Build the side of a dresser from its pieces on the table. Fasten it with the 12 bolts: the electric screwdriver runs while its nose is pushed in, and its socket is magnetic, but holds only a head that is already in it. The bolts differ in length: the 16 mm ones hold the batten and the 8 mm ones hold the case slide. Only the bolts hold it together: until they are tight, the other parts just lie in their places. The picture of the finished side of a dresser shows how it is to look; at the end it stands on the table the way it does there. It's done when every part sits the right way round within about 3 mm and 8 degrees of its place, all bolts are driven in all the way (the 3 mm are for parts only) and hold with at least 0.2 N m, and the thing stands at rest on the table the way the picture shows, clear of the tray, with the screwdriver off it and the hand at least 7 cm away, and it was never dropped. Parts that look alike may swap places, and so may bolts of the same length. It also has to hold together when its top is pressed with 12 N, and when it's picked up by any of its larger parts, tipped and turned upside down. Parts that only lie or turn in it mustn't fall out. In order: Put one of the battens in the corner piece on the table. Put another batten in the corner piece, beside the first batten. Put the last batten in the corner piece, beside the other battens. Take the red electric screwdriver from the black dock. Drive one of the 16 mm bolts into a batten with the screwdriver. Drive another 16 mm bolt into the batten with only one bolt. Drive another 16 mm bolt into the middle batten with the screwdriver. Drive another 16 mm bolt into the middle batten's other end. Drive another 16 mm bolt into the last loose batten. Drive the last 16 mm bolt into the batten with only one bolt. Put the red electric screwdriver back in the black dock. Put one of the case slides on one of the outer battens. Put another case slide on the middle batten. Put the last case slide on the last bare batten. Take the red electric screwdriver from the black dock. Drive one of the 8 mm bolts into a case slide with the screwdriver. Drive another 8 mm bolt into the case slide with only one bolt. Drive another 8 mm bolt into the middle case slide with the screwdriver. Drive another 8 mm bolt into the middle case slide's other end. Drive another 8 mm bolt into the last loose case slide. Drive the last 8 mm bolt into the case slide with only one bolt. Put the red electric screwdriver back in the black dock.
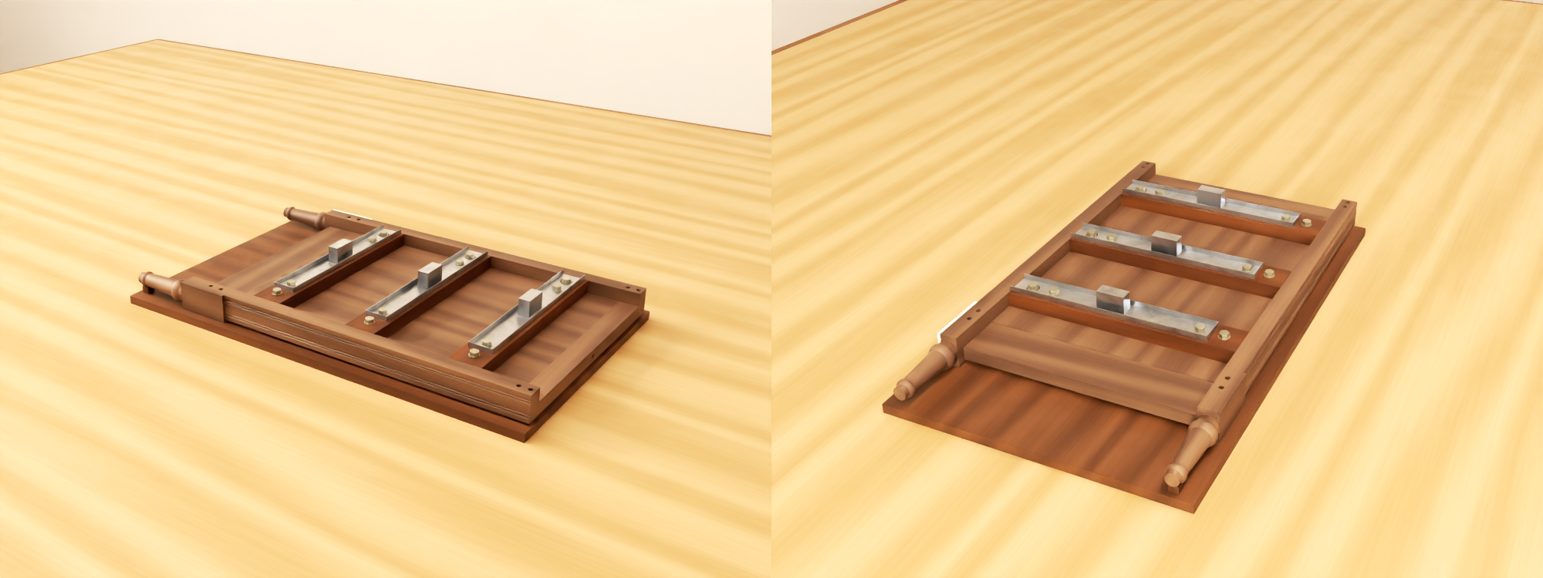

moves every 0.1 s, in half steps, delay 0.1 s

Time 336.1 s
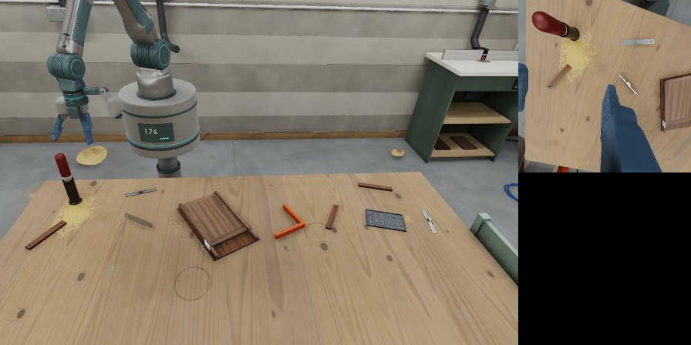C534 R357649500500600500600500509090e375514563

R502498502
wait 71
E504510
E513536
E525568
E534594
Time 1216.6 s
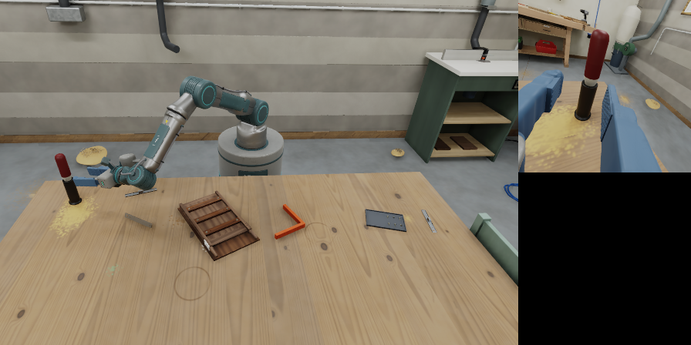C534 R346688511409520537538502592052e447620552

R595534470495504491500
R600536467495504491500
R603538468494504489500
R604538469496504489500
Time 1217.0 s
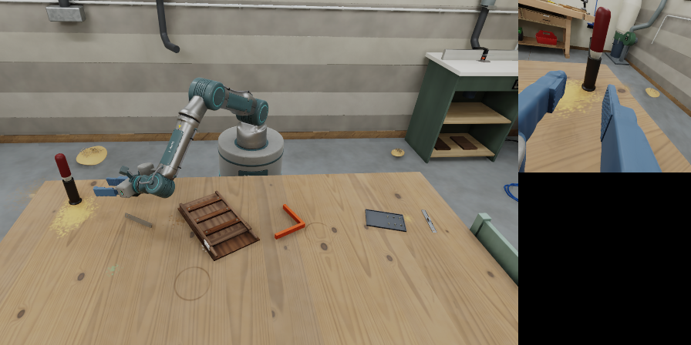C534 R366696504412527538541502591052e457620547

R599536468497506490500
R590534472498506492500
R576530477498504492500
R560520481499502494500
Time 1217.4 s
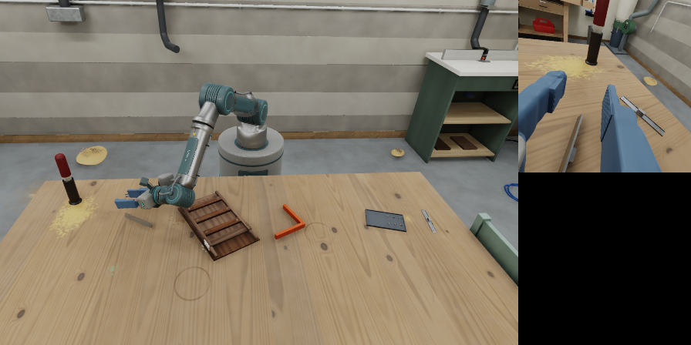C534 R385704498415533541544501590052e465622542

R545512487500502496500
R524506494
R509500500
R501496502
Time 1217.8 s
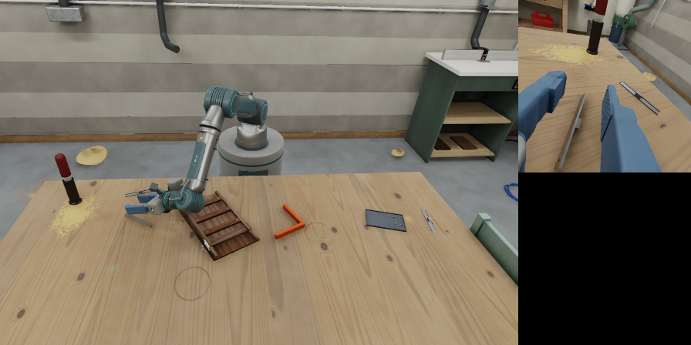C534 R391706496416535541544500590052e468624540

hold
hold
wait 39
R502502499
R504520491498500496500
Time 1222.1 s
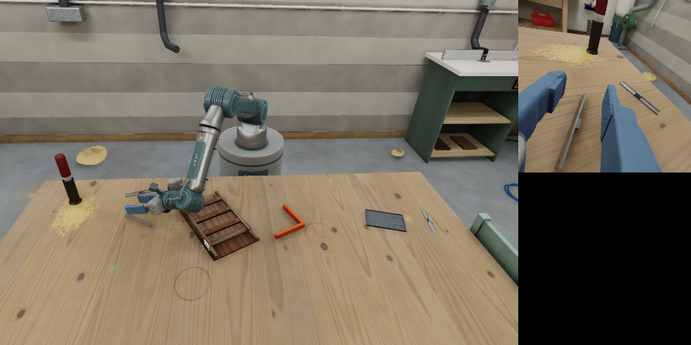C534 R391706496416535541544500590052e468624540

R509538482496500493500
R510542479496500493500
R508538480496500493500
R506528486497500495500
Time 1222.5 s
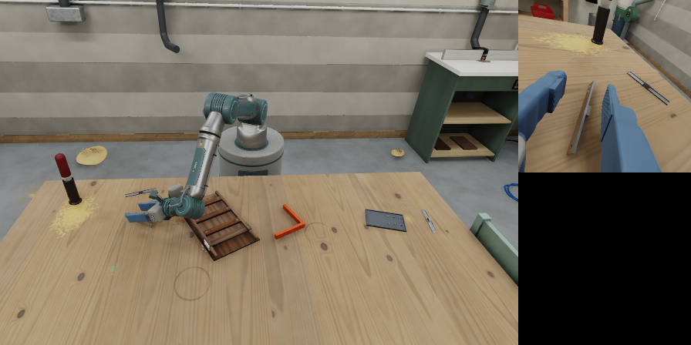C534 R392714492418539541545500590052e468629537

R505520488498500496500
R504516491498498496500
R504512494
R503508496499500498500
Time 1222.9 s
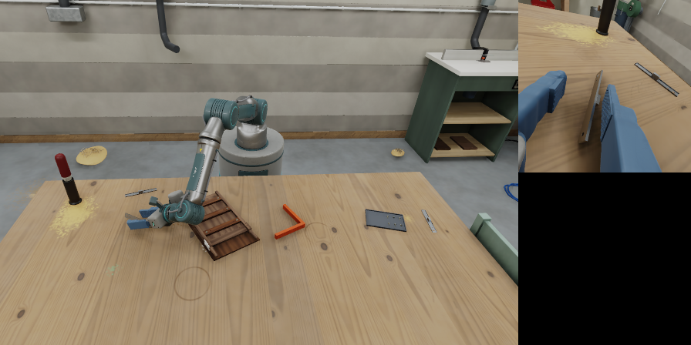C534 R393719489419542540544500590052e468634535

R503506496499500498500
R499500494
R497496495
R497494493
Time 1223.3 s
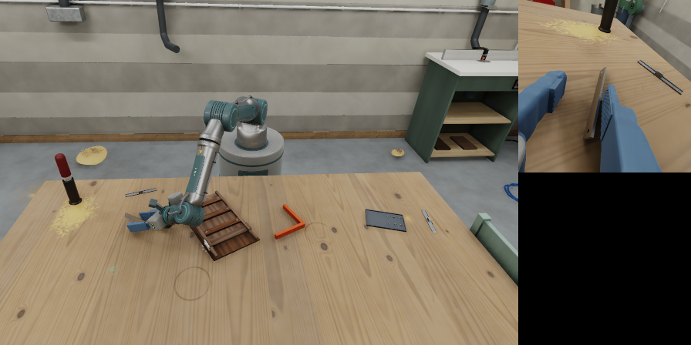C534 R393720488419543540544499590052e468635535

R497494493
R496492491
R497494493
R496494491
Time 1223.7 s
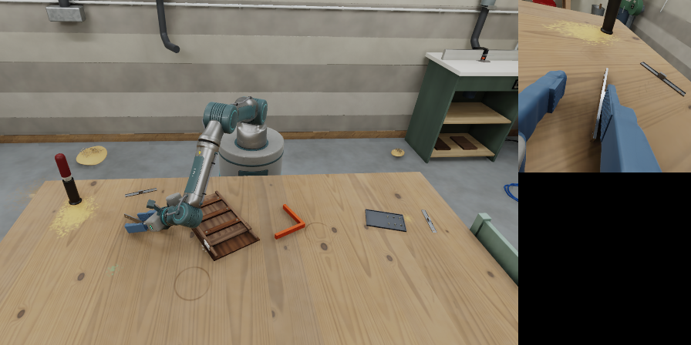C534 R392719486419543540544500590052e467637534

R497496493
R497494493
R497492493
R498486496
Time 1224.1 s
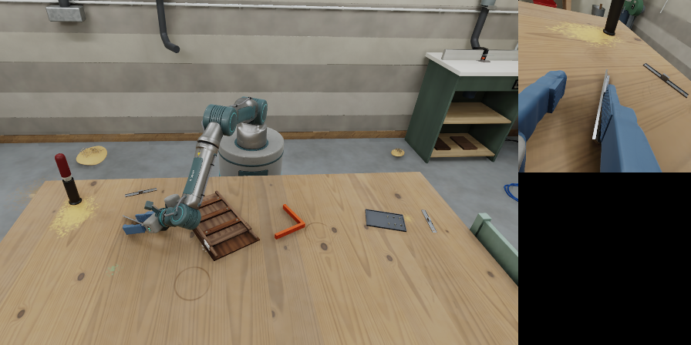C534 R391719483419543540544499590052e467639534

R497480504
R494474514503500505500
R487472524504500509500
R485480529505500511500
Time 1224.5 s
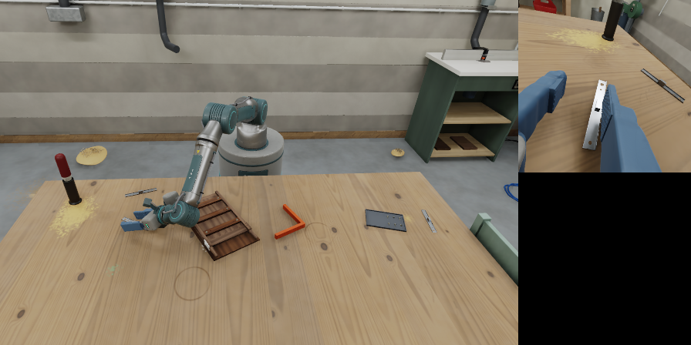C534 R389715485418540541544499590052e466636535

R487486528503500512500
R493492517
hold
hold
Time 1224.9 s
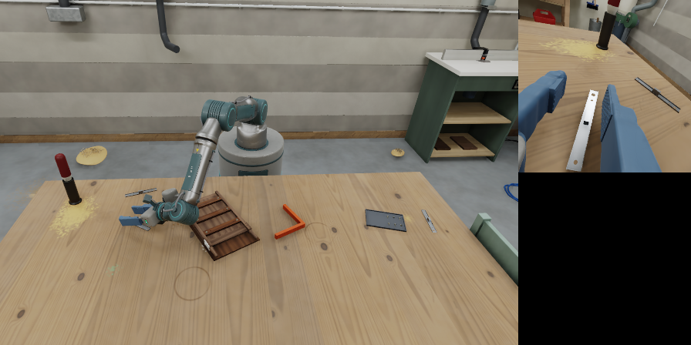C534 R387713489416535541544500590052e466635536

hold
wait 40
R502496504500500500470
R500502500504500500500
R497512495511500499500
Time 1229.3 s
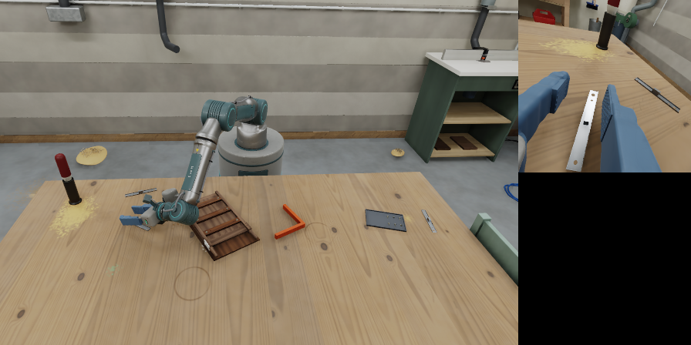C534 R387713489416535541544500590033e466635536

R497518493513500499500
R498516494510500498500
R499508498508500500500
R500506498506500500500
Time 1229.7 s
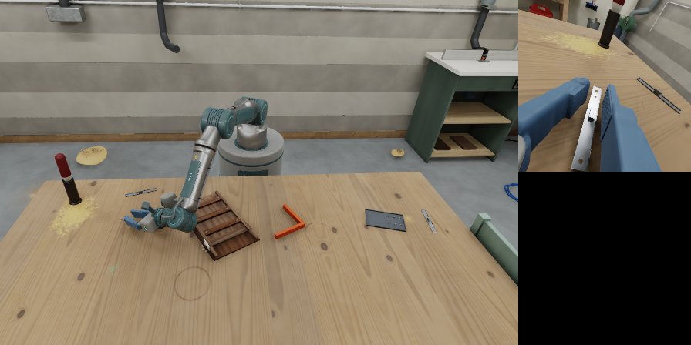C534 R386717487417533544544492589022e465642533

R500506498
R500508502
R501506504
R501504504
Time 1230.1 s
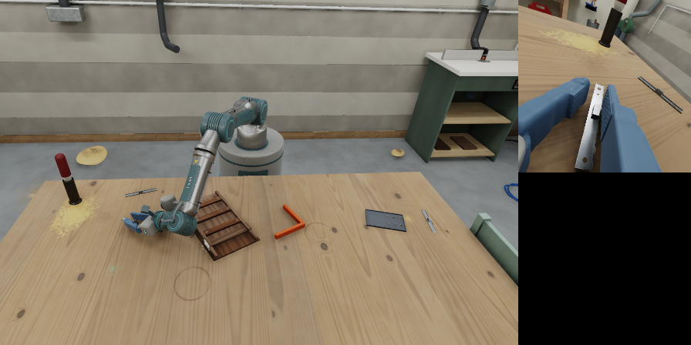C534 R386719487416531545544490589022e465645532

R500502502
hold
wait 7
R502498502
hold
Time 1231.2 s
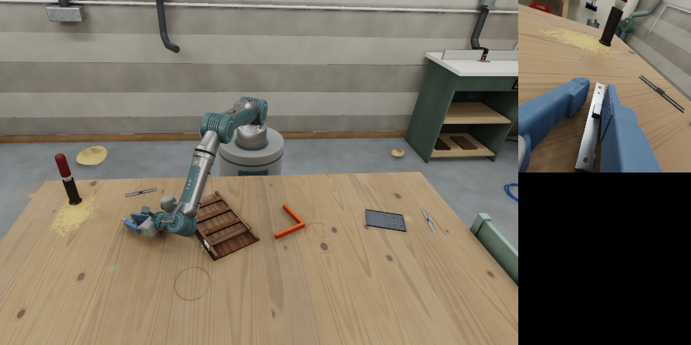C534 R385720487416531545544490589022e465646532

R502500502
hold
R502500502
hold
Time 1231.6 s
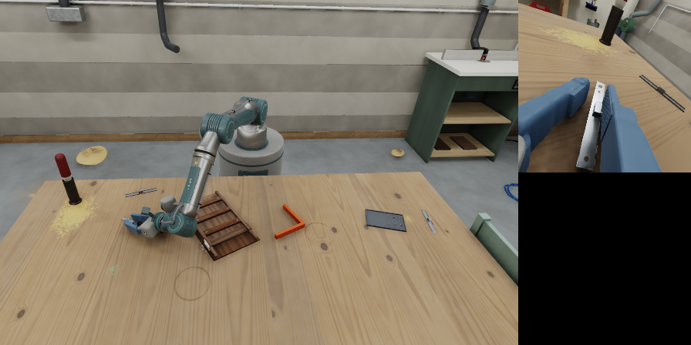C534 R386721487416531545544490589022e465646532

R503500504
R501500504
hold
R500496502
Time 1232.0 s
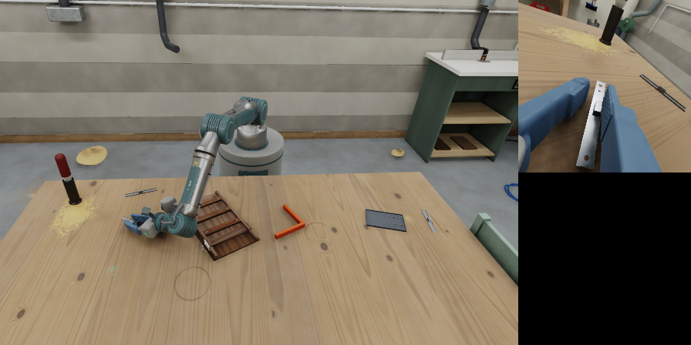C534 R386721487416531545544490589022e465647532

hold
hold
R503496504
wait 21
R500496502500500500492
hold
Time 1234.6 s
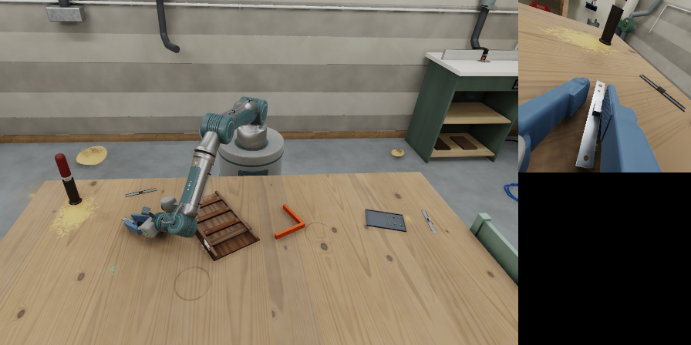C534 R386721487416531545544490589022e465647532

R500496500
hold
R502498502500500500493
hold
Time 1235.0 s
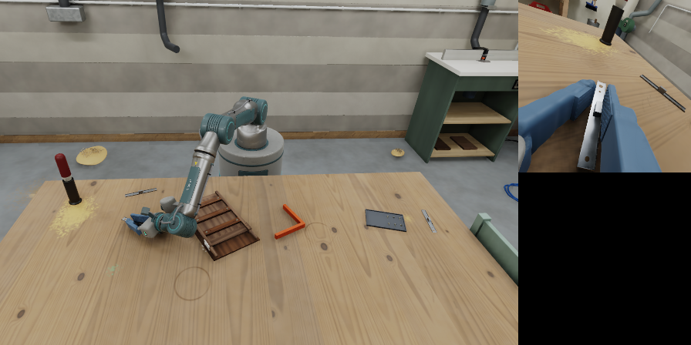C534 R385721487417531545544490589008e464647532

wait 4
R503496504
R503492504
R502488502
R502484502
